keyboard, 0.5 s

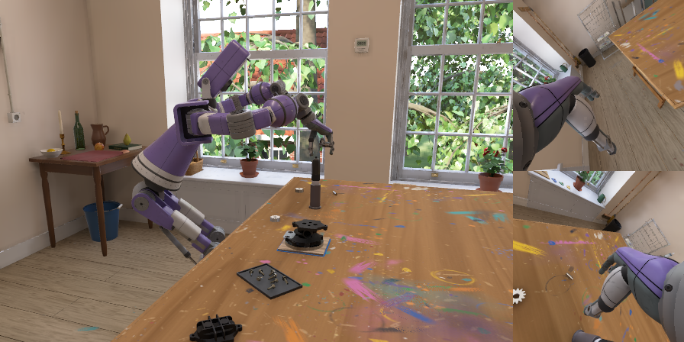R 263 304 1643, 2 98 -18, 97 3 25, 48, tips 15 3 124, 16 88 123, 6 43 74, -10 40 66. L 214 252 2207, 0 100 0, -98 0 22, 96, tips 15 11 123, 24 -102 125, 6 -104 125, -10 -40 65. Base. Camera 1256, 0 22 97, 100 1 0

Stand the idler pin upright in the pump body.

R> d43 f83 w26 k18 e4 l4 x30 thumb 2 20 -15 index 1 -18 -12
